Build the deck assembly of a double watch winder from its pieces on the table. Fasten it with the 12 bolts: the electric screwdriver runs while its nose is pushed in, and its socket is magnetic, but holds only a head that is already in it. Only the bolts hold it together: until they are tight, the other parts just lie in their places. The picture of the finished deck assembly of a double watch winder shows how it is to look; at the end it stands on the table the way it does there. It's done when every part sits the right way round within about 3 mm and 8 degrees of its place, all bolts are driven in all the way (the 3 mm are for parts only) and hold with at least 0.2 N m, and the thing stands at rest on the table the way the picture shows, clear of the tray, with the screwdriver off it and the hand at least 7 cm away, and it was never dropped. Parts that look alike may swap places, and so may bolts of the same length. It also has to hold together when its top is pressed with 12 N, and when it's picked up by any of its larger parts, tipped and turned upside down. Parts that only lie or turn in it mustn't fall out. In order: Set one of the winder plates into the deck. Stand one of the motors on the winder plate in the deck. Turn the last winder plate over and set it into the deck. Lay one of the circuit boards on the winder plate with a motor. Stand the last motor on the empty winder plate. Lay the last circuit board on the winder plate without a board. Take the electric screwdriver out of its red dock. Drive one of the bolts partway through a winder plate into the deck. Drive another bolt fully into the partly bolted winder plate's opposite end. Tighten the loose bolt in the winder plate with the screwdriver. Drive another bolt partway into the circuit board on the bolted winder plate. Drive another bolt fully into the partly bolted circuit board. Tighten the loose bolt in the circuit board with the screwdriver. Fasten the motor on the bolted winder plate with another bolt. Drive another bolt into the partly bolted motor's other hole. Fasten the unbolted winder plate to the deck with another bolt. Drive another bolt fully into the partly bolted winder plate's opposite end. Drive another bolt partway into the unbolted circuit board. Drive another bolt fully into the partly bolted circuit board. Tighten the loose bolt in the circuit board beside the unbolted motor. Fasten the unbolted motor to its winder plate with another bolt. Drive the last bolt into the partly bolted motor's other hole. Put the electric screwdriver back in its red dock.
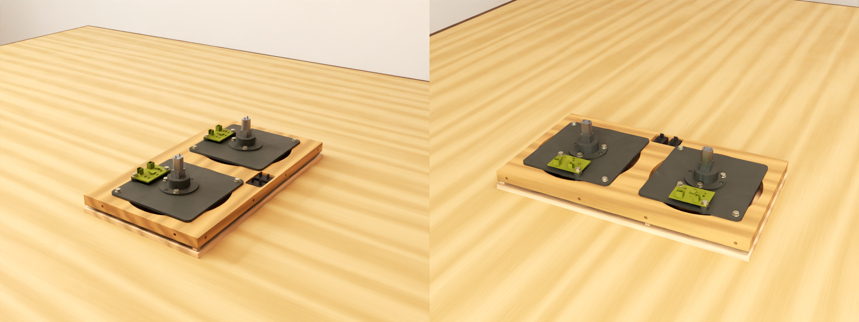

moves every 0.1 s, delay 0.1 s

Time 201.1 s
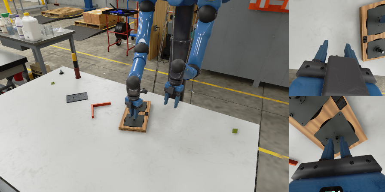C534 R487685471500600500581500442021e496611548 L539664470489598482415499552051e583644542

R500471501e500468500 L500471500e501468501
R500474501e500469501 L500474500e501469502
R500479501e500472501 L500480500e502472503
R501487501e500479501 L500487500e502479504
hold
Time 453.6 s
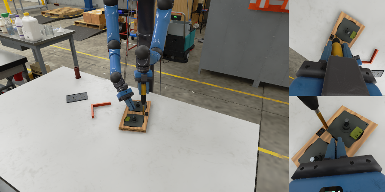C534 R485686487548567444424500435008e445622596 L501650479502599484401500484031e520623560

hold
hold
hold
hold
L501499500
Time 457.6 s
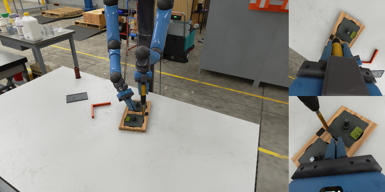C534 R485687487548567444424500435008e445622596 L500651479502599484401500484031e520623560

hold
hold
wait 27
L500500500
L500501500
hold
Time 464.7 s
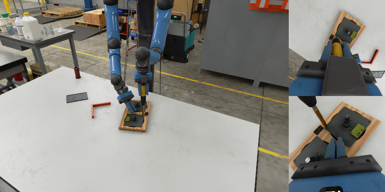C534 R485691487548567443424499435008e445619592 L500652479502599483401500484031e521624561

L499504499
hold
hold
L500504499
hold
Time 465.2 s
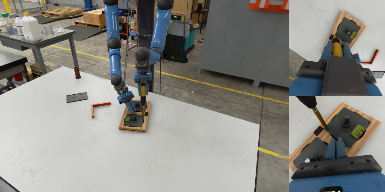C534 R485691487549566443424499435008e446618591 L500653480503599483401500483031e520624561

hold
hold
hold
hold
hold
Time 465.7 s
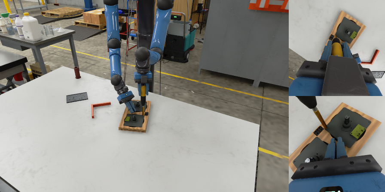C534 R485691487549566443424499435008e446618591 L500653479502599483401500483031e520624561

L500504499
hold
hold
L499502500
L499500499
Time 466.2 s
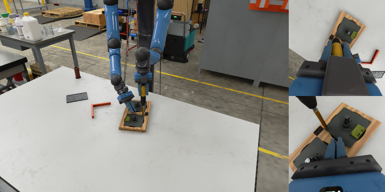C534 R485691487549566443424499435008e446618591 L500653479502599484401500484031e520624561

L500500499
L500499499
L500500499
hold
hold
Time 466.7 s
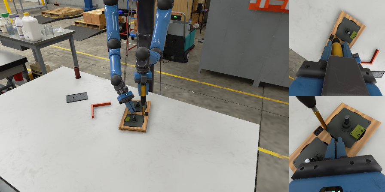C534 R485691486549566443424499435008e446618591 L500652479502599484401500484031e520624560

hold
hold
hold
hold
hold
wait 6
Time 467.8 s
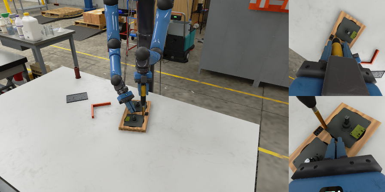C534 R485691486549566443424499435008e446618591 L500652479502599484401500484031e520623560

hold
hold
hold
hold
hold
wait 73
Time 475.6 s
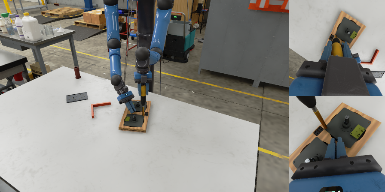C534 R485691486549566443424499435008e446618591 L500652479502599484401500484031e520623560

hold
hold
hold
hold
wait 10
L500497500
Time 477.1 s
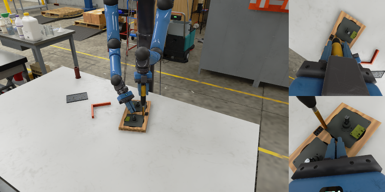C534 R485691486549566443424499435008e446618591 L500652479502599484401500484031e520623560

L500491500
L501482503498500501500
L502474507494500501500
L503473510493500501500
L502476509494501502500
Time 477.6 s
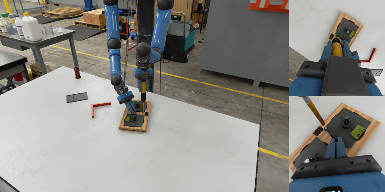C534 R485691486549566443424499435008e445618591 L501646481501598479401498484031e521624562

R499500502 L501485505496501501500
R497489503 L501493501498500500500
R487484505501499504500
R471491514503497509500
R459498520504496512500
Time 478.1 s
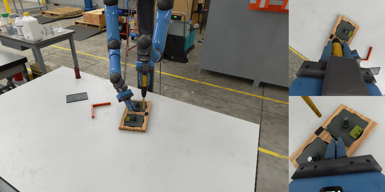C534 R481687488546570445425497434008e443624598 L502639483500596473401495484031e521626564

R455501523505496513500
R454502523505495513500
R454504522506495513500
R454504521507496514500
R453503521507497514500
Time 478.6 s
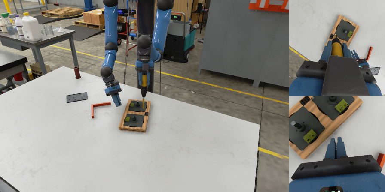C534 R458688499533583455432487428008e437629606 L502639483500596473401495484031e521626564

R453502522508497513500
R453502521508497513500
R453503521509498513500
R453503521510498512500
R454502521510499512500
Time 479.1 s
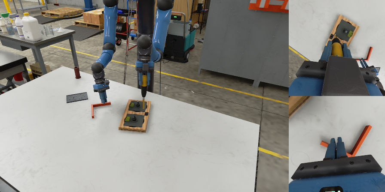C534 R430689512511595470441482421008e431631609 L502639483500596473401495484031e521626564

R453501521511499512500
R453501522511500512500
R453501523511500512500
R454501523512501511500
R453501523513502510500
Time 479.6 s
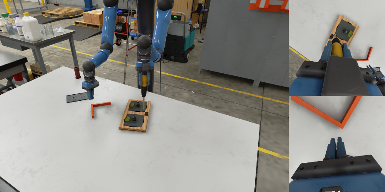C534 R404690524490599490445486418008e426630608 L502639483500596473401495484031e521626564

R453500524513502510500
R454500525513502510500
R456499523512503509500
R457499522512504508500
R464500517511503507500
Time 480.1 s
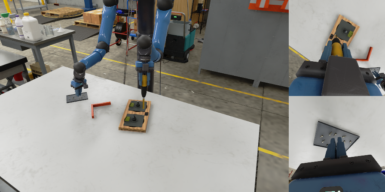C534 R381690536474596512443495418008e421627604 L502639483500596473401495484031e521626564

R476504510507502505500
R488506505503501503500
R496503502
hold
hold
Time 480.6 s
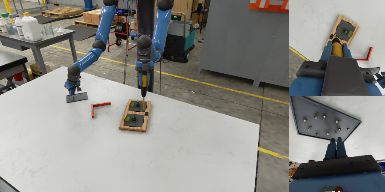C534 R369692541467591524440499420008e416623600 L501639483500596473401495484031e521626564

hold
hold
hold
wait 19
R499502501
R499505501
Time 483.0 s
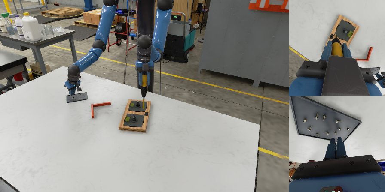C534 R369692541467591524440499420008e416623600 L502639483500596473401495484031e521626564

R499507500
R499506500
R499505500
R500504500500500500500
R500504500
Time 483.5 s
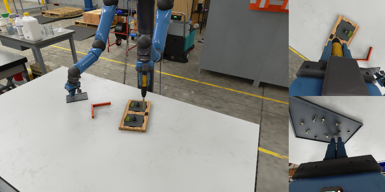C534 R369696541467591524440499420008e415622599 L502639483500596473401495484031e521626564

R500503500
hold
R501501501
R501501500500500500493
hold
